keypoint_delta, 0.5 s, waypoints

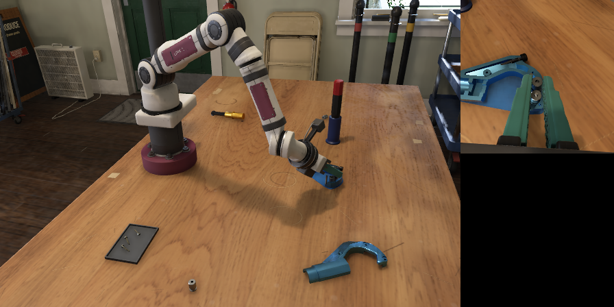R 254 540 831, 65 62 44, 56 0 -83, 13. Camera 581, -2 49 87, 100 5 0

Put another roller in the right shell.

R501504501491500512508500487
